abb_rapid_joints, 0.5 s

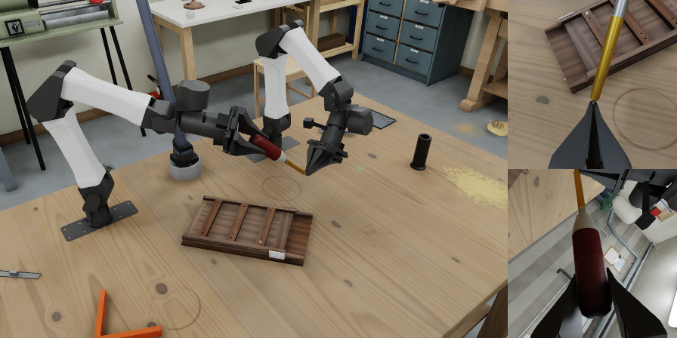R joints 54 -12 126 -13 97 36, 322 63 235, 68 71 -20, -52 65 56, 35. L joints -10 -4 129 46 50 83, 340 204 104, 23 -62 -75, -97 -8 -23, 2. Camera 1027 -463 782, -67 47 -58, 59 81 -2
T_ROB_R: MoveAbsJ [53.6,-12.0,126.0,-12.7,97.1,36.3], vmax, fine, tool0;
T_ROB_R: g_MoveTo 35.1;
T_ROB_L: MoveAbsJ [-10.2,-4.1,128.8,46.5,49.5,83.2], vmax, fine, tool0;
T_ROB_L: g_MoveTo 1.9;

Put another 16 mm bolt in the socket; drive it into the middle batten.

T_ROB_R: MoveAbsJ [53.6,-12.0,126.0,-12.8,97.0,36.4], vmax, fine, tool0;
T_ROB_R: g_MoveTo 30.2;
T_ROB_L: MoveAbsJ [-8.7,9.3,112.9,65.6,52.0,72.5], vmax, fine, tool0;
T_ROB_L: g_MoveTo 0.7;
